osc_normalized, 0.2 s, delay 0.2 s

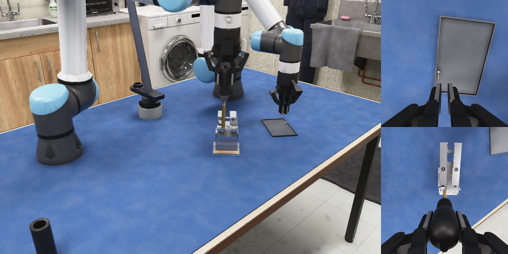R 438 -19 274, -4 3 -100, 71 71 -1, 35. L 431 334 67, 0 0 -100, -49 -87 0, 10. Camera 1119 -760 592, -68 59 -44, 66 75 -1

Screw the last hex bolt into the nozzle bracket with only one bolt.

[0.000, 0.000, 0.000, 0.000, 0.000, 0.000, 1.00, 0.000, 0.000, 0.000, 0.000, 0.000, 0.000, 0.77]
